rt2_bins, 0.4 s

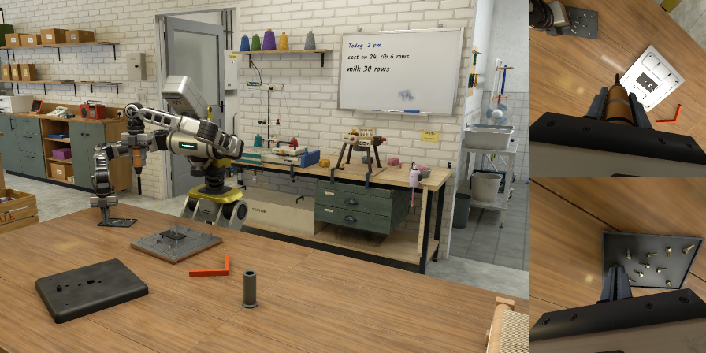R 447 -204 15, 0 0 -100, -68 74 0, 3. L 457 49 315, 0 0 -100, -36 93 0, 36. Base. Camera 1592 1381 666, -82 -52 -24, -54 84 0

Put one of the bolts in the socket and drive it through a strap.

0 128 128 130 128 128 128 255 128 128 128 128 128 128 255 128 128 128
